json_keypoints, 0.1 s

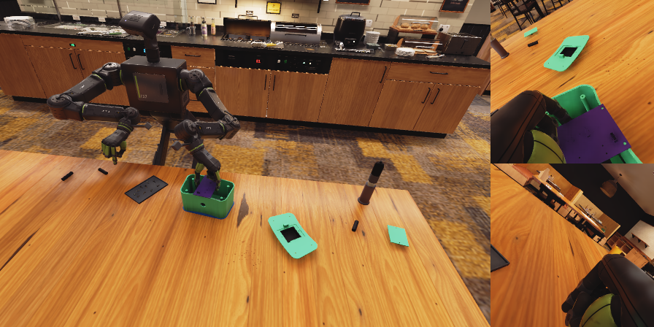R 471 -37 73, 41 -8 -91, 89 -18 42, 0, tips 21 44 80, 17 48 124, 6 44 75, -10 40 67, -22 39 60. L 583 397 97, 25 -4 -97, -16 -99 0, 40, tips 15 -9 125, 15 -84 125, 6 -45 65, -10 -42 58, -21 -41 52. Base. Camera 1297 594 748, -80 -7 -59, -12 99 5
{"right": {"points": [421.5, -27.3, 182.1, 462.1, -35.5, 69.0, 479.9, -39.0, 77.4], "thumb": [21.0, 43.9, 80.4], "index": [17.2, 47.6, 124.4], "middle": [5.9, 43.7, 74.6], "ring": [-10.4, 39.7, 66.6], "little": [-22.3, 38.9, 59.8]}, "left": {"points": [553.1, 401.6, 212.7, 578.4, 367.0, 96.6, 588.1, 426.3, 96.6], "thumb": [15.5, -9.1, 124.7], "index": [14.7, -83.8, 125.5], "middle": [6.2, -44.6, 64.5], "ring": [-10.1, -42.1, 57.5], "little": [-21.3, -41.2, 52.3]}, "base": [0.0, 0.0, 0.000]}

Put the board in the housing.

{"right": {"points": [421.4, -27.4, 182.0, 462.1, -35.4, 69.0, 479.9, -38.9, 77.4], "thumb": [21.0, 43.9, 80.5], "index": [17.1, 46.6, 124.5], "middle": [5.8, 43.7, 74.7], "ring": [-10.4, 39.7, 66.5], "little": [-22.4, 38.6, 60.3]}, "left": {"points": [553.3, 401.8, 209.2, 579.8, 375.2, 93.1, 586.9, 418.6, 93.1], "thumb": [16.3, -15.7, 124.5], "index": [15.6, -77.9, 125.4], "ring": [-9.7, -42.0, 57.4], "little": [-21.1, -40.4, 52.3]}, "base": [0.3, 0.2, 0.000]}
